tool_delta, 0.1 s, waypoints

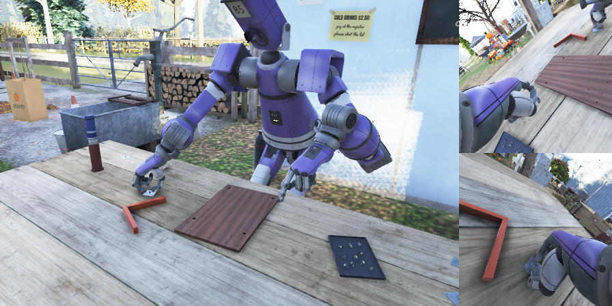R -270 495 946, 0 100 1, -100 0 -9, 5, tips 18 33 106, 18 61 108, 7 44 74, -10 40 66. L 193 398 750, 1 100 1, 82 -1 57, 0, tips 33 -78 94, 28 -110 121, 5 -40 64, -10 -38 59. Base. Camera 498, 0 35 94, 100 0 0

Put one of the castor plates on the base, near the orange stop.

R500500506500500500499t500500500i500500500m500500500r500500500 L501499500499500499500t500500500i499500500m500500500r500500501 B500500500
